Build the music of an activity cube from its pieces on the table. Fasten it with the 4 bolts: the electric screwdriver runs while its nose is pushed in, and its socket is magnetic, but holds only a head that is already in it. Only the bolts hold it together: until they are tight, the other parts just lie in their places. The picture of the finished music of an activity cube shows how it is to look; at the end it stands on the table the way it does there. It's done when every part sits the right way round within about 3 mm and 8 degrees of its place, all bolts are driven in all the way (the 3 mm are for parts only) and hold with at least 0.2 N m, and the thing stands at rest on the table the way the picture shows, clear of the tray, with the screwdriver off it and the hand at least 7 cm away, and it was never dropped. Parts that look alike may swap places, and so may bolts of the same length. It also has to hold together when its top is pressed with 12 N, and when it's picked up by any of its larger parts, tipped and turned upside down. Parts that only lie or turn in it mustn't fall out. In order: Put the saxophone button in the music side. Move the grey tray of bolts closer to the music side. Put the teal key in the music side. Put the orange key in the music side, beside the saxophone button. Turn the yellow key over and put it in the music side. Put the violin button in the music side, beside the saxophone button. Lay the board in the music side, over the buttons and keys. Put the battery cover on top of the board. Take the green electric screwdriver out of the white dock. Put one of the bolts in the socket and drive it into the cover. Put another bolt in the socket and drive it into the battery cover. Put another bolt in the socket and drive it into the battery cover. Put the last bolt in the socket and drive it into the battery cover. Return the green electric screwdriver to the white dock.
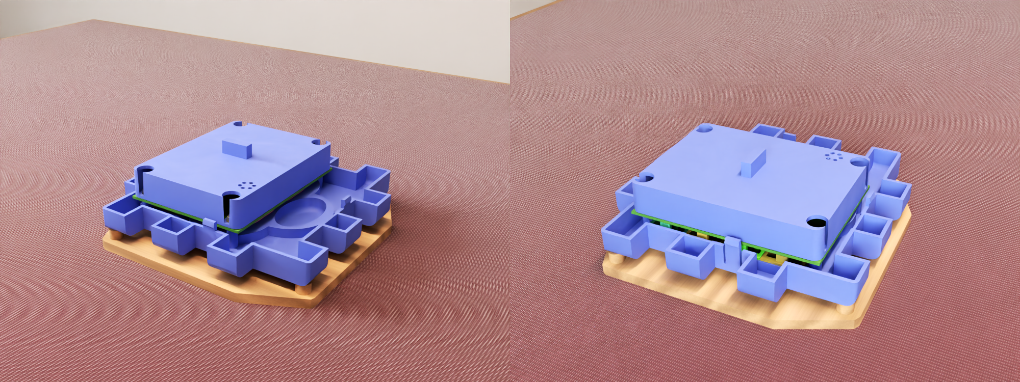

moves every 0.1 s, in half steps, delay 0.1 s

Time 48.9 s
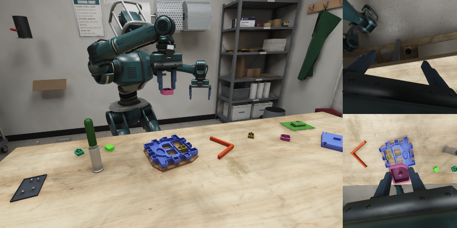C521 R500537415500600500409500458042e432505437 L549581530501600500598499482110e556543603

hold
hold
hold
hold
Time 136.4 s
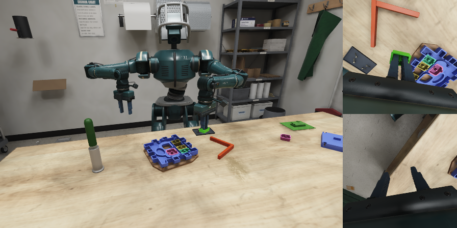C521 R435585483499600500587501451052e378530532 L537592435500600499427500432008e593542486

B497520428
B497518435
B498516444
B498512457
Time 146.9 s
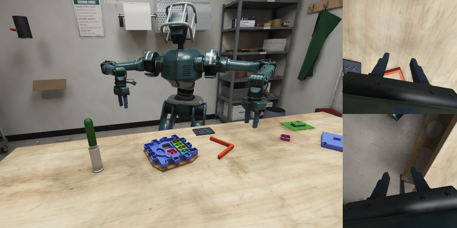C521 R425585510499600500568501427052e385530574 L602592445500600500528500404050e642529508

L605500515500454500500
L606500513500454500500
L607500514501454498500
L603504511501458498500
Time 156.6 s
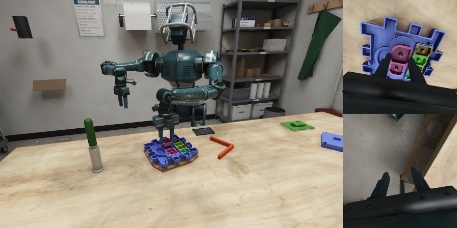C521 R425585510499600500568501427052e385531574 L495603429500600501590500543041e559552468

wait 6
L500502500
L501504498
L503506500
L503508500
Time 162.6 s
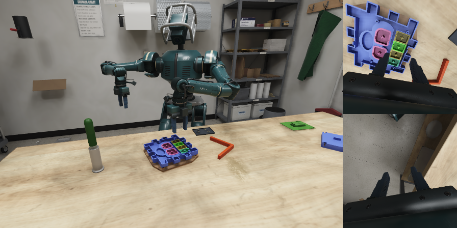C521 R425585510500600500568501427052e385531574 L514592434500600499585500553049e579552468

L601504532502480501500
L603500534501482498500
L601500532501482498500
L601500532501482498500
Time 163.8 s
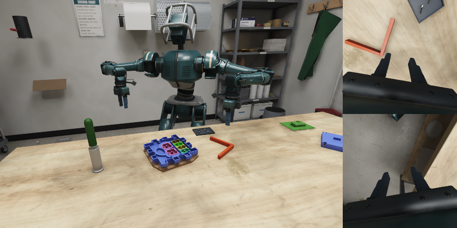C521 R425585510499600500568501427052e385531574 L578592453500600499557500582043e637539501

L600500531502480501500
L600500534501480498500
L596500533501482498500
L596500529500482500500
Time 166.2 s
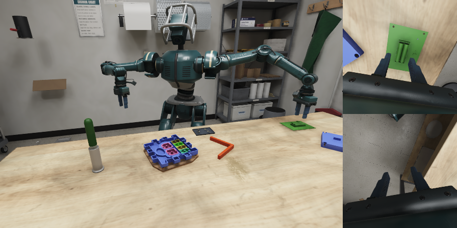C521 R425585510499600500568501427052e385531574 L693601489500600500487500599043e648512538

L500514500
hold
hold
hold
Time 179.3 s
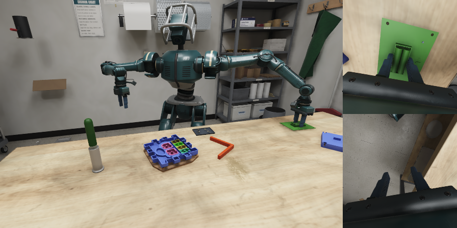C521 R425585510499600500568501427052e385531574 L694615490500600500486500599033e648518533

L502462501
L497448500
L491434498500504500500
L484430495499512502500
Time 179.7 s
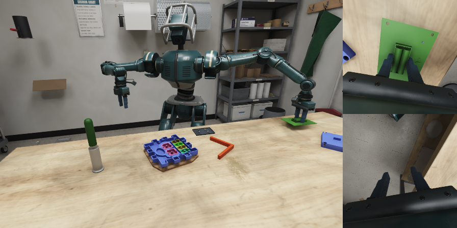C521 R425585510499600500568501427052e385531574 L694606490500600500486500599033e648514536

L472436491499522502500
L455450483500532500500
L436466479502544501500
L419478474502554501500
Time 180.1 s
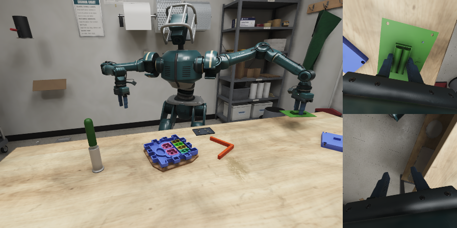C521 R425585510499600500568501427052e385531574 L688595488500600500501500600033e647507542

L409490471500560500500
L405496470500564500500e499494512
L402498467499566502500
L401496465499566502500
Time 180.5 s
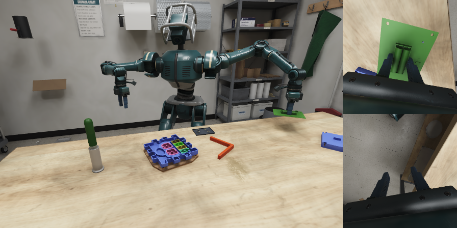C521 R425585510499600500568501427052e385531574 L670592482501600501543499590033e645503545

L400498463500568500500
L402498463502566501500
L401500462502566501500
L401502465500566500500
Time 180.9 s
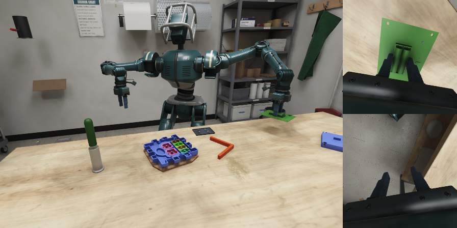C521 R425585510499600500568501427052e385531574 L646591473500600501584499554033e646504542

L402500467499566502500
L402498470499564502500
L399500468500566500500
L399502468500566500500
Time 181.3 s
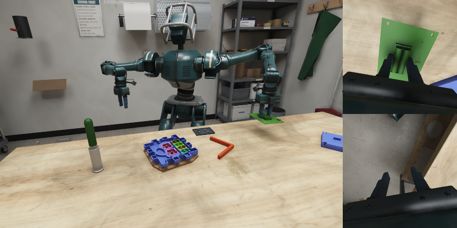C521 R425585510499600500568501427052e385531574 L625591466501600500600499509033e647509535

L399502468500566500500
L399500468500566500500
L399500468499564502500
L399500468500564503500
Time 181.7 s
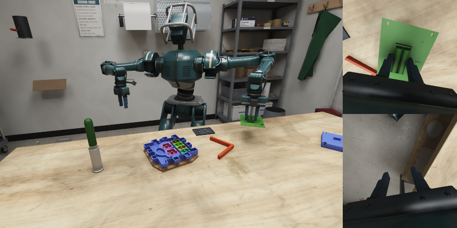C521 R425585510499600500568501427052e385531574 L603592459501600500592499461033e646520521

L399500468500566500500
L402498467500566500500
L401498465500566500500e448560417
L402498463499566502500
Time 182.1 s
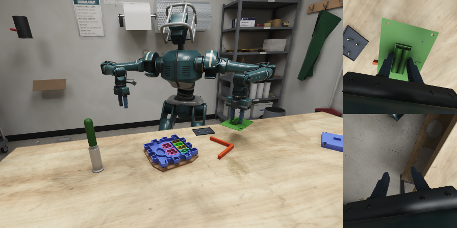C521 R425585510499600500568501427052e385531574 L582592453500600500563500422033e640534504

L401500465497566500500
L400500469500566500500
L403498469500566500500
L405498470500566500500
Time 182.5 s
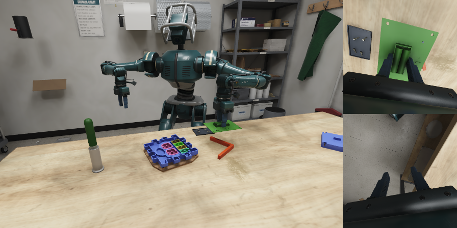C521 R425585510499600500568501427052e385531574 L563592446500600500525500403033e625544488

L400500466499566502500
L398500465497566500500
L397502466497566500500
L397502466499566502500
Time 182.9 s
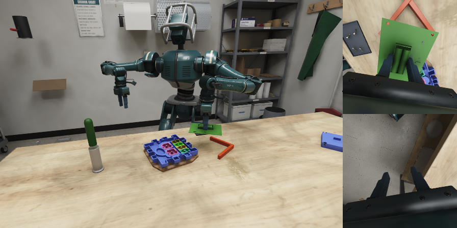C521 R425585510499600500568501427052e385531574 L539592439500600500470500405033e607549475

L403500466500566500500
L407498467499564502500
L409504468499562502500
L419514474499556502500
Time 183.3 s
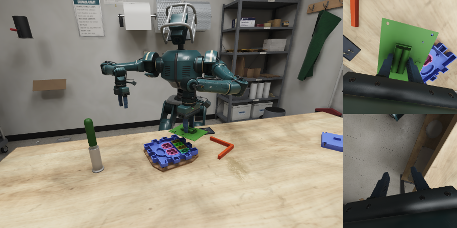C521 R425585510499600500568501427052e385531574 L519592432500600500430500429033e586548468

L431526478499546502500
L449534481499534502500
L467538487499522502500
L483536492499512502500
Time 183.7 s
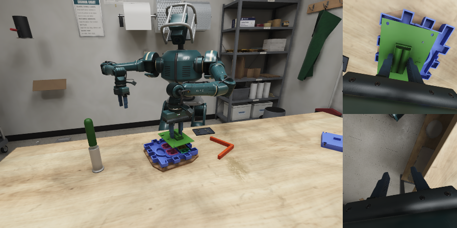C521 R425585510499600500568501427052e385531574 L506596428500600500412500452033e570547466

L494530495
L500518497
hold
hold
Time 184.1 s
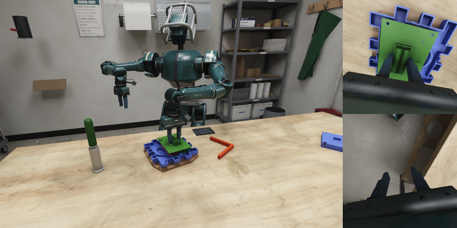C521 R425585510499600500568501427052e385531574 L504603427499600500410499457033e568549467

L500500500
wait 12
L500502500
L502504501
L500508503501500498500
L500510503
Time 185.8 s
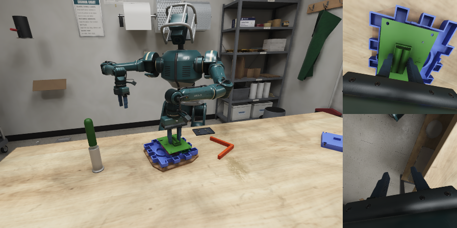C521 R425585510499600500568501427052e385531574 L504603427499600500410499457033e568550467

L499510502
L499510502
L499510502e501498498
L500510500
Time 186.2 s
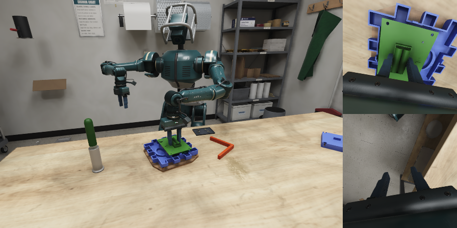C521 R425585510499600500568501427052e385531574 L504605427500600500410500457033e567551467

L501508498
L502508501
hold
L500502500
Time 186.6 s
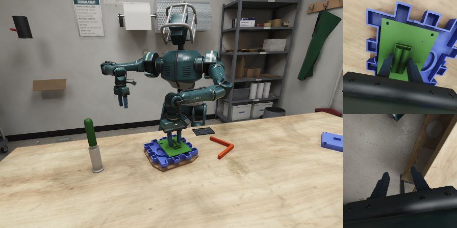C521 R425585510499600500568501427052e385531574 L504608427500600500410500457033e567551467

hold
L500500500
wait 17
L500500500500502500514
L500500500500502500509
hold
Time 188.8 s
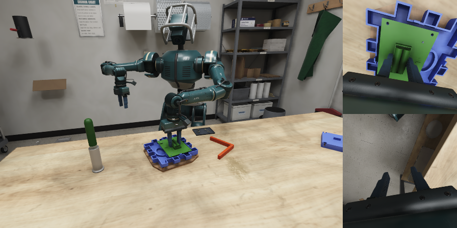C521 R425585510499600500568501427052e385531574 L504608427500600500410500457033e567551467

hold
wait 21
L500498500
L501492498
L501480498500498500500
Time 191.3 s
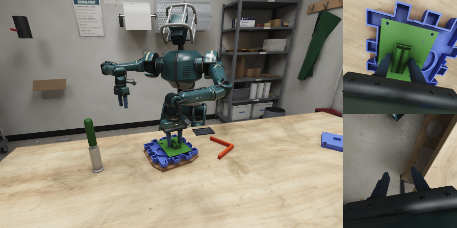C521 R425585510499600500568501427052e385531574 L504607427500600500409500458042e567551467

L503466500
L507456500500494500475
L523450500500484500500
L539452502500474500500
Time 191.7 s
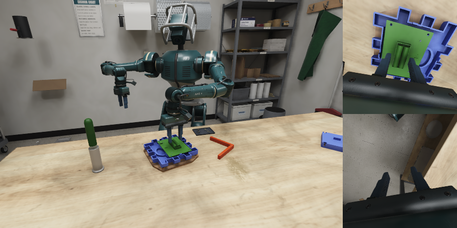C521 R425585510499600500568501427052e385531574 L505600427500600500411500454038e569548466

L557458501500462500500
L571472499500450500500
L590486498500438500500
L598496497501434498500
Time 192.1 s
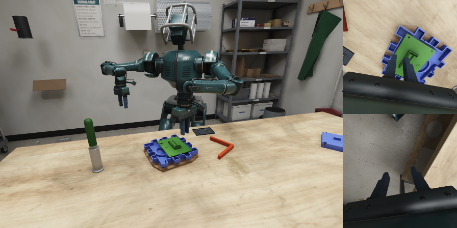C521 R425585510499600500568501427052e385531574 L518592427500600499429499429017e580546466

L604500499501430498500
L601500499500430500500e582498525
L603500501500428500500
L604498499500428500500
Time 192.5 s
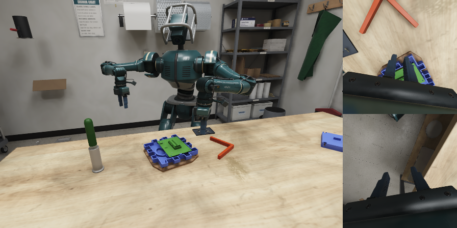C521 R425585510499600500568501427052e385531574 L540592427500600499473499404017e597547471

L602498498503428500500
L601498499503430500500
L600500501500428500500
L602502502498428499500
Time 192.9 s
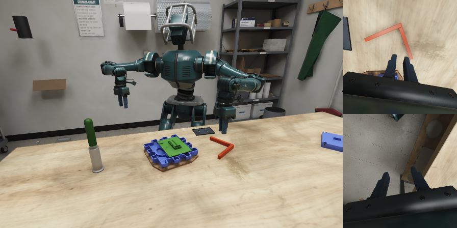C521 R425585510499600500568501427052e385531574 L562591426500600500525500403017e613547478

L601502499501430498500
L602502498501430498500
L605502498500428500500
L605500498500428500500
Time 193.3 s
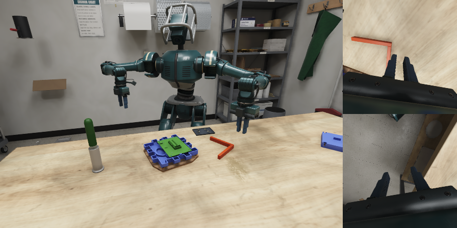C521 R425585510499600500568501427052e385531574 L583592426501600500570499429017e624544487

L604498499500428500500
L601500499500430500500
L603500501500430500500
L604502502500428500500
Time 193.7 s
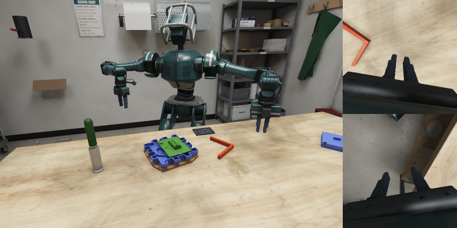C521 R425585510499600500568501427052e385531574 L605592426501600500597500474017e632541495

L603500501500428497500
L600500498500430497500
L600500498500430500500
L598500500500430500500e507486508
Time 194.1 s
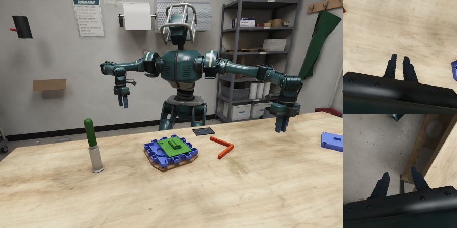C521 R425585510499600500568501427052e385531574 L627592426501600501597499526017e637538500

L596500500500434500500
L587500499498442499500
L568502500498452499500
L550500498501464498500
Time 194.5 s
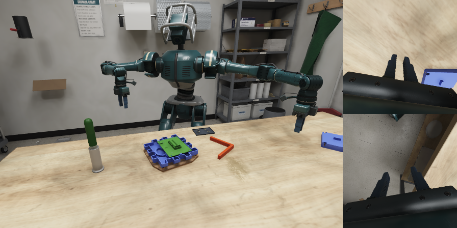C521 R425585510499600500568501427052e385531574 L647592426500600501575499567017e637536501

L531500499501478498500
L518500499500488500500
hold
hold
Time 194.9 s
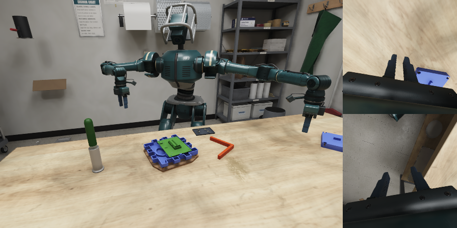C521 R425585510499600500568501427052e385531574 L653592426500600501563499577017e636536499

hold
hold
hold
B498503500
B495508500
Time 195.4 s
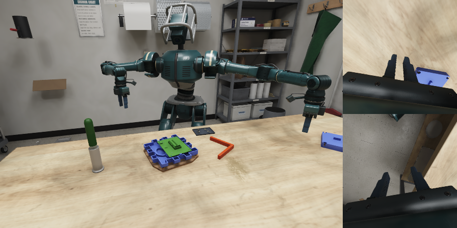C521 R425585510499600500568501427052e385531574 L653592426500600501564499577017e636537499

B492514500
B488520500
B485526500
B483530500
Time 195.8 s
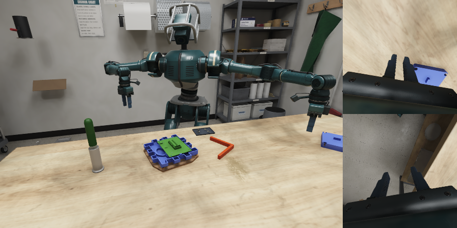C521 R432585511500600500568501427052e391531575 L660592428500600501564499577017e642536500

B481532499
B480534499
B479536500
B479537500
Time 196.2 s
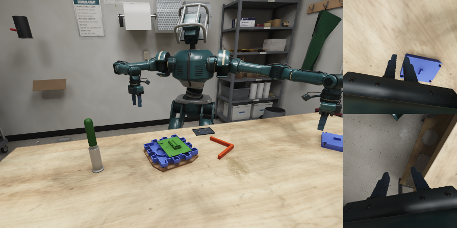C521 R448585515500600500568501427052e406531579 L676592431500600501564499577017e657537503

B479536500
B480534499
B481532500
B484528500
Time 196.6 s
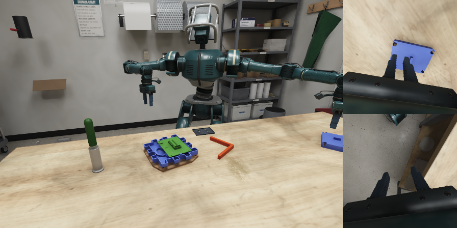C521 R465585519499600500568501427052e424531582 L693592434500600501564499577017e674536507

B486524500
B489519499
B492513500
B496506500
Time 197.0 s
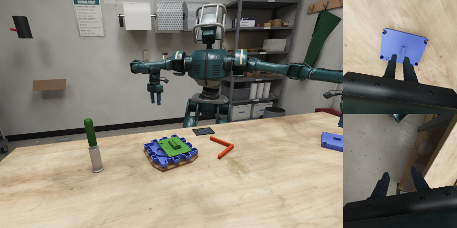C521 R476585521499600500568501427052e436531585 L704592437500600501564499577017e686537509

hold
hold
hold
hold
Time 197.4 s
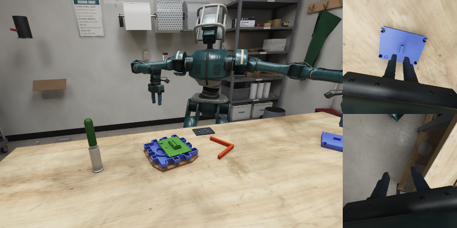C521 R477585521499600500568501427052e437531585 L704592437500600501564499577017e688536510

hold
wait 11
L502506501
L503514502
L505526504
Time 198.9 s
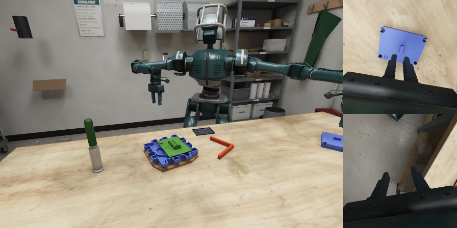C521 R477585522499600500568501427052e437531585 L705592437500600501564499577017e688537510

L505538504
L504548505499498502500
L502554504
L502548501
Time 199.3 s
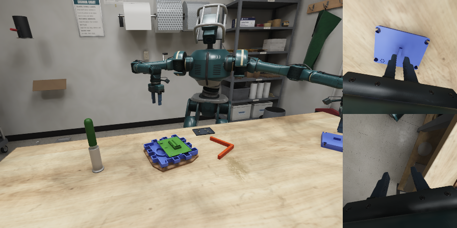C521 R477585521499600500568501427052e437531585 L706601438500600501563500577017e688538510

L500540500
L500528500
L500520500
L498514499
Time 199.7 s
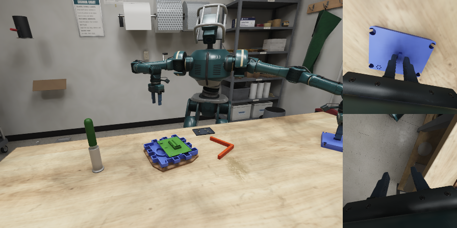C521 R477585522499600500568501427052e437531585 L706609438500600501563500577017e687541510

L498508499
L500504500
hold
hold
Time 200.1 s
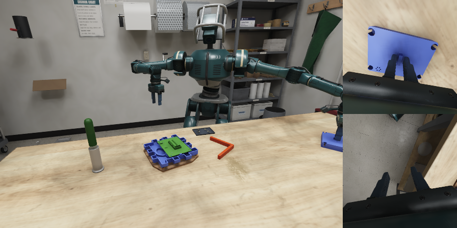C521 R477585522499600500568501427052e437531585 L706610438500600501563500577017e687542509

L500500500500500500483
hold
hold
L500500500
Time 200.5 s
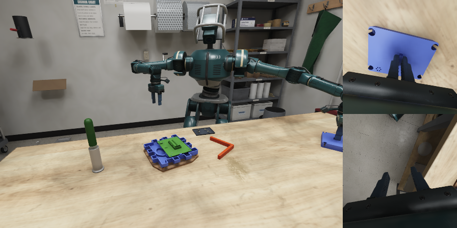C521 R477585522499600500568501427052e437531585 L706611438500600500563500577007e687542509

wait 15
L500496500
L500488500
L499474502
L497458500
L490446500500504500500
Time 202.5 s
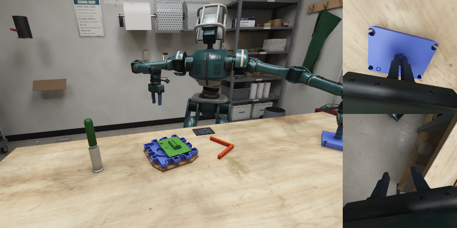C521 R477585521499600500568501427052e437531585 L706609438500600501563500577007e687541510

L481440498500508500500
L466444499500514500500
L447450500500520500500
L427464500500528500500
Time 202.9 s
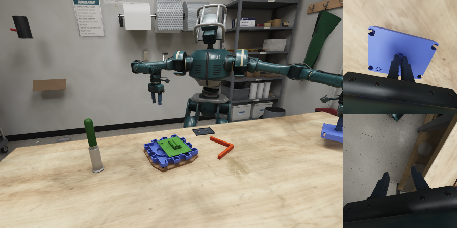C521 R477585521499600500568501427052e437531585 L702596438500600500568500574007e689537512

L410482499502534501500
L397494499502538501500
L391498497500540500500
L394498497500540500500
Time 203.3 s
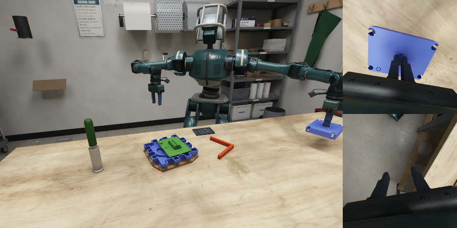C521 R477585521499600500568501427052e437531585 L683591438500600501583500556007e690537512

L394498497502540501500e483510477
L396500498499540502500
L393502501499540502500
L395504502500540500500
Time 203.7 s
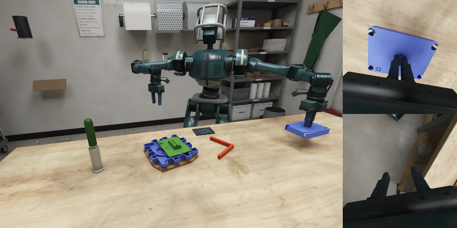C521 R477585521499600500568501427052e437531585 L661591437500600500596500529007e686539508

L394502500500540500500
L394502497500540500500
L396500498502540501500
L394498500502540501500
